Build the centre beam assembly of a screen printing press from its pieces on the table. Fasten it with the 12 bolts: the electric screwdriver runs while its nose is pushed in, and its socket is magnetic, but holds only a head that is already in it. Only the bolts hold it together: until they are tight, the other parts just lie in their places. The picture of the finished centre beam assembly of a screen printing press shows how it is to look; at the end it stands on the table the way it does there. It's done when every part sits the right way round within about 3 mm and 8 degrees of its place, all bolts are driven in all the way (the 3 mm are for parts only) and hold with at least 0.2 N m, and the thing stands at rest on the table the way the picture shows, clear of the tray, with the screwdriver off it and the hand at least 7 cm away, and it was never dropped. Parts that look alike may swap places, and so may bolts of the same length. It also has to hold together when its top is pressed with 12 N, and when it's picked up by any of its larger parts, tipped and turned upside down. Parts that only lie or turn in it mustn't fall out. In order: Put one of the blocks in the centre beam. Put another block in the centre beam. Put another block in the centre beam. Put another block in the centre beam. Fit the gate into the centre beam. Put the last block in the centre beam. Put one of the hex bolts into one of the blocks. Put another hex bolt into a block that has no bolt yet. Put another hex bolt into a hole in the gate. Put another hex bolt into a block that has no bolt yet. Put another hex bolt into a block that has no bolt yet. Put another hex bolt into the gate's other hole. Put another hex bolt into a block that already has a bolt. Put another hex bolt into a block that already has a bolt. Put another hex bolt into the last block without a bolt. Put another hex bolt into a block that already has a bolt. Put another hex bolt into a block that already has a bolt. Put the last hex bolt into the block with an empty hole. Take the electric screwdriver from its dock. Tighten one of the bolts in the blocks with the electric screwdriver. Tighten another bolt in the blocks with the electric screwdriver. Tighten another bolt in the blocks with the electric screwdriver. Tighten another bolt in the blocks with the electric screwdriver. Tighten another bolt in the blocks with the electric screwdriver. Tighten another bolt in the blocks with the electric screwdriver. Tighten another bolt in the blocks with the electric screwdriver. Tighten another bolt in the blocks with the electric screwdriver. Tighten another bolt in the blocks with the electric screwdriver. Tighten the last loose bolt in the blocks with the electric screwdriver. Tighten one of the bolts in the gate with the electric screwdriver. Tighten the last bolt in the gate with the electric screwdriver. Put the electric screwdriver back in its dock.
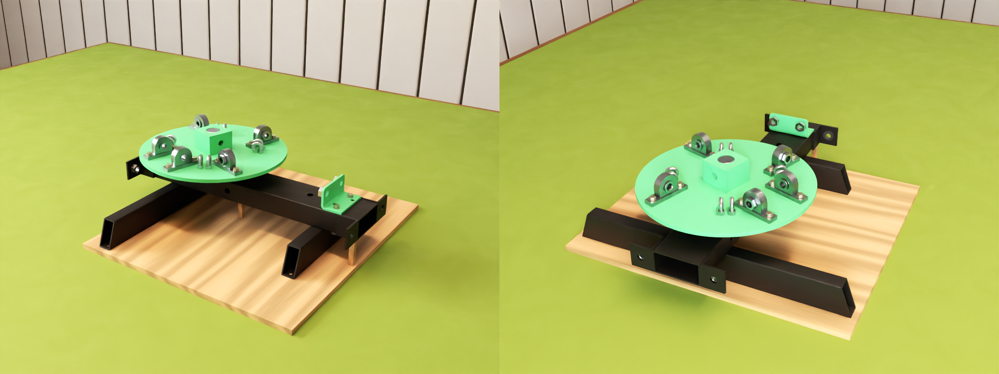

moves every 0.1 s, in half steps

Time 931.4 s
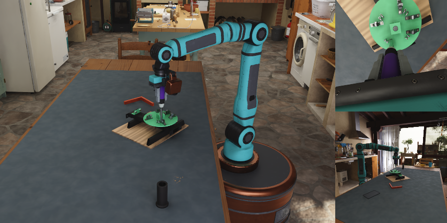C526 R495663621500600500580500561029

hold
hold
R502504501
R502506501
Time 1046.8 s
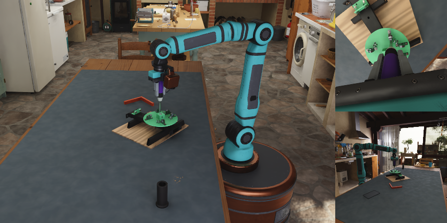C526 R492665644500600500580500561029

R503478500
R502470501
R500458503
R497448508
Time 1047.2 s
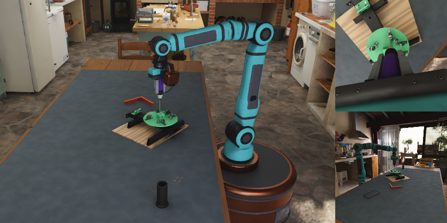C526 R492660644499600500580501561029

R488460523
R475480539
R473502542
R480520533
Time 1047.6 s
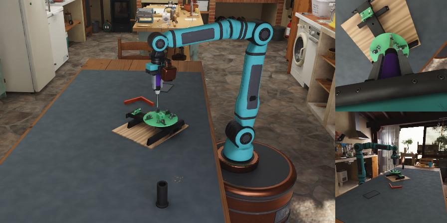C526 R488658649500600500580500561029

R488522519
R497516508
R500508503
hold
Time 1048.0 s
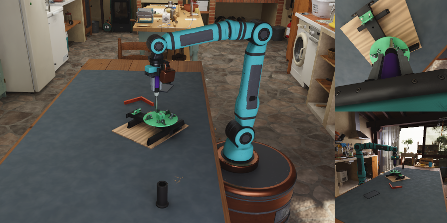C526 R487661650499600500580500561029

R502500501
hold
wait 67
R503502502
R504508501
